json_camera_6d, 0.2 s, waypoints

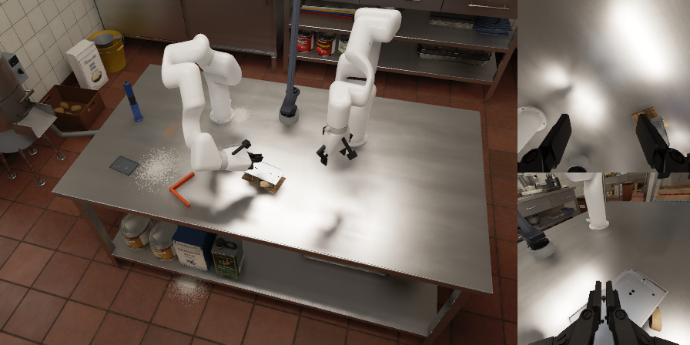R -10 -60 1736, 86 -7 50, 37 77 -52, 6. L 288 -64 1605, 5 65 75, -83 44 -33, 84. Camera 2156, -4 -65 -76
{"right": {"position": [-0.010, -0.060, 1.736], "rotation": [0.352, -0.630, -0.692, 0.368, 0.773, -0.517], "gripper": 0.006}, "left": {"position": [0.288, -0.064, 1.605], "rotation": [0.552, 0.613, -0.565, -0.833, 0.442, -0.334], "gripper": 0.084}}

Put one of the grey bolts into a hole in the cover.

{"right": {"position": [0.016, -0.047, 1.744], "rotation": [0.221, -0.690, -0.690, 0.400, 0.709, -0.581], "gripper": 0.000}, "left": {"position": [0.288, -0.064, 1.605], "rotation": [0.552, 0.614, -0.565, -0.833, 0.442, -0.334], "gripper": 0.084}}
